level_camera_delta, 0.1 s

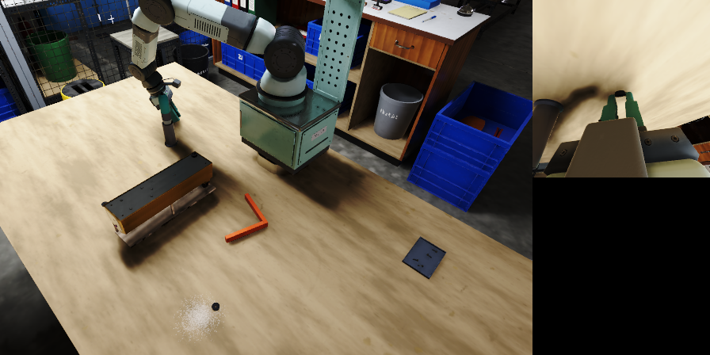R -327 766 1150, 39 92 1, -3 0 100, 18. Camera 790, 3 68 73, 100 -4 0

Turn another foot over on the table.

R498500501500500519496
